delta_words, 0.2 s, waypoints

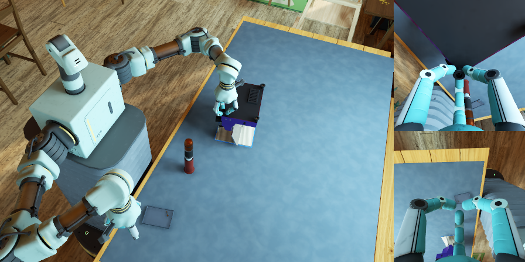R -194 959 385, 0 100 0, -57 0 82, 14, tips 0 -15 132, 13 7 133, -13 7 132. L 125 1065 939, -1 100 0, 93 1 -36, 16, tips 0 16 146, 14 -8 146, -14 -8 146. Base. Camera 2034, 1 79 61, 100 -1 0

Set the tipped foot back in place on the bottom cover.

R down 1 tipaway 0 close 1t500501500i500500500m500500500 L right 2 down 6 tipnear 1 close 16t500495498i493503497m506504497 B500499500
